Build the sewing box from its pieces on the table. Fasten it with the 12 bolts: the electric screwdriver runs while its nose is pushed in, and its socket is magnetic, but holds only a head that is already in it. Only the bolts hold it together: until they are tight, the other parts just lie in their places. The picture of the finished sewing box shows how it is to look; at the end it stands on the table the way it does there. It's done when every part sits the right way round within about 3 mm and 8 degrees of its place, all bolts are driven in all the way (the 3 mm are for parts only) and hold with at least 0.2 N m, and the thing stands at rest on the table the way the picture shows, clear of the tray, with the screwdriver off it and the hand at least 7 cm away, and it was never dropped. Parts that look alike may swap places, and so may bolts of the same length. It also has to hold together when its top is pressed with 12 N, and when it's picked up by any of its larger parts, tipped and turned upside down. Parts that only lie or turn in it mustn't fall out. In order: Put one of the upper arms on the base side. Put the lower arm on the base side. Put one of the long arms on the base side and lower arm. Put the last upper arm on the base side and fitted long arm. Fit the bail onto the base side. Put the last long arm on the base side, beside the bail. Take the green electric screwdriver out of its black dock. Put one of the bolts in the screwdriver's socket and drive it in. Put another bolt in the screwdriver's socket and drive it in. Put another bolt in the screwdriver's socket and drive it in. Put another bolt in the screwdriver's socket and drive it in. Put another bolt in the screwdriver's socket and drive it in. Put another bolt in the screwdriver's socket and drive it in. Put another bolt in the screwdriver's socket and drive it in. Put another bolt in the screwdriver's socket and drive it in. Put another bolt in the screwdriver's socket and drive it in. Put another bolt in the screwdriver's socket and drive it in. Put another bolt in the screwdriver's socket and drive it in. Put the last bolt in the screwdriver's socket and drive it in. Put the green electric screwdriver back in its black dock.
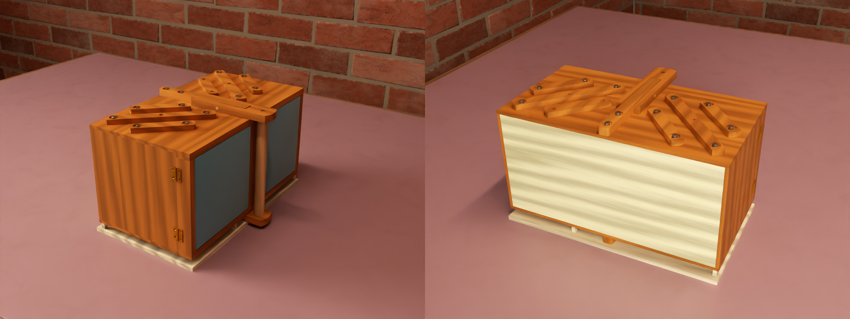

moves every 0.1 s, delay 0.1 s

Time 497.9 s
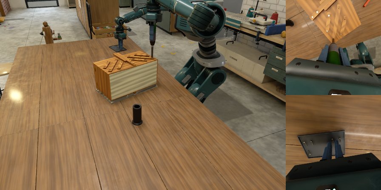C532 R456650672498600501563502422011e521572699 L512580518497600499524502597031e555542459

L500505500e495515499
hold
L499506500
hold
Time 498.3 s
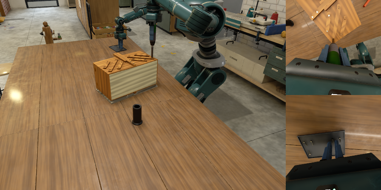C532 R456650672498600502563502422011e521572700 L512581518497600499524502597031e553545459

hold
hold
L500506500
hold
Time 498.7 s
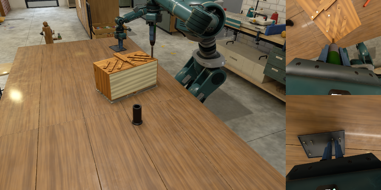C532 R456650672498600501563502422011e521572699 L512581518498600498524502597031e553545459

hold
hold
hold
L500506500
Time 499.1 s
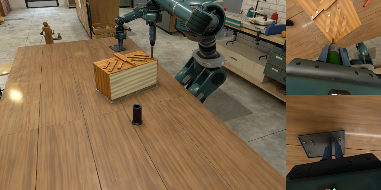C532 R456650672498600501563502422011e521572699 L512581518497600498524502597031e553545459

hold
hold
hold
L500506500
